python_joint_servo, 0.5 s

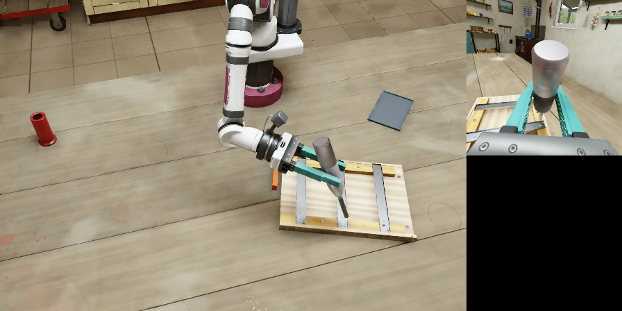R joints 25 52 103 71 93 -5, 508 19 934, 61 78 -13, 79 -61 3, 36. Camera 1045 -352 1668, -65 18 -74, 26 97 0
arm.servo_j([0.442, 0.916, 1.803, 1.236, 1.625, -0.095])
arm.gripper.move(0.036)

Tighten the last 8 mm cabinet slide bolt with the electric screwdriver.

arm.servo_j([0.225, 0.893, 1.655, 1.082, 1.475, -0.207])
arm.gripper.move(0.000)
